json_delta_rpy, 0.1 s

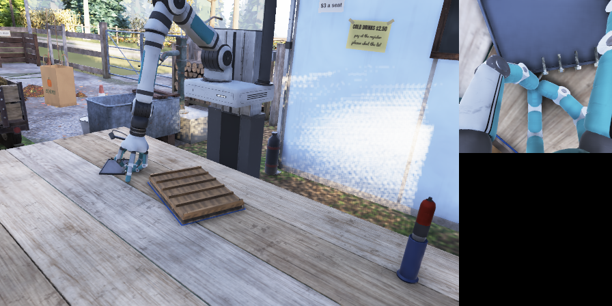R 542 10 763, 19 -9 -98, -91 34 -21, 2, tips 0 -8 132, 105 -34 136, 7 8 133, -6 6 133, -104 -34 137. Base. Camera 1206 1059 1293, -72 -60 -34, -65 75 5

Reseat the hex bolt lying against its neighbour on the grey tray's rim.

{"arm": {"position": {"x": -1.8, "y": 2.1, "z": 0.1}, "grip": 0.00}}
